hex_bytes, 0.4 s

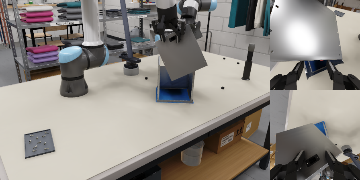R 147 199 1017, 20 92 34, -90 3 44, 60. L 241 232 1205, -25 78 -57, -90 3 44, 61. Camera 521, 0 39 92, 100 0 0

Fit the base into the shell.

72078886E52A8D371651F7239507E078D8D14FC4F0
